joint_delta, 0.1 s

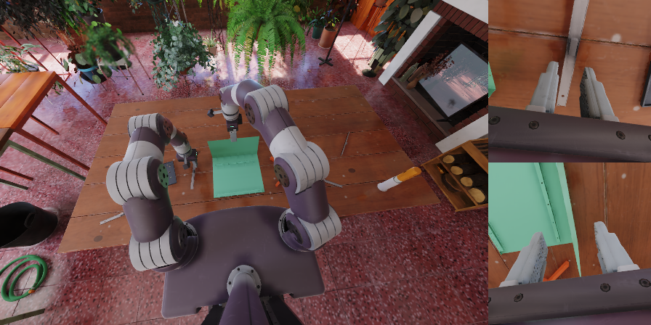R joints -20 43 20 63 -1 54 110, 538 -16 964, 0 -1 -100, 100 0 0, 60. L joints 5 46 39 68 0 27 -9, 486 228 794, -1 0 -100, 7 100 0, 30. Torso joints 736. Base. Camera 11 -7 1595, 49 -6 -87, -12 -99 0

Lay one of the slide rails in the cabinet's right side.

R500500500500500501500500 L498537496473501488501500 B500500500
